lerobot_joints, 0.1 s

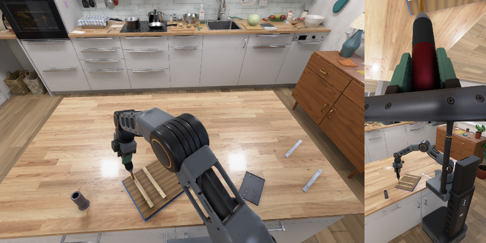R joints -36 47 75 17 58 83, 483 372 216, -14 21 -97, -83 -56 0, 35. Torso joints 555. Base. Camera 23 161 829, 73 -5 -68, -7 -100 0
{"j1.pos": -36.4, "j2.pos": 47.4, "j3.pos": 74.6, "j4.pos": 17.4, "j5.pos": 58.5, "j6.pos": 82.7, "grip.pos": 37, "t1.pos": 555.4, "forward.pos": 0.0, "left.pos": 0.0, "turn_left.pos": 0.0}

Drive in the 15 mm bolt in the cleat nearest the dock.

{"j1.pos": -36.4, "j2.pos": 47.3, "j3.pos": 74.8, "j4.pos": 17.4, "j5.pos": 58.4, "j6.pos": 82.7, "grip.pos": 27, "t1.pos": 555.5, "forward.pos": 0.0, "left.pos": 0.0, "turn_left.pos": 0.0}
